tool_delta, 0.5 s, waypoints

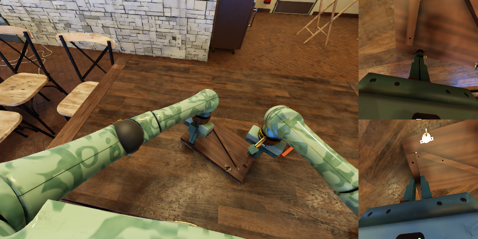R 288 542 248, 0 100 -1, -76 0 66, 13. L 59 571 325, -17 97 -19, 75 0 -66, 1. Base. Camera 1396, 0 79 61, 100 0 0

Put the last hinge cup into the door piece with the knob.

R500500500500500500487 L502500509501498500499
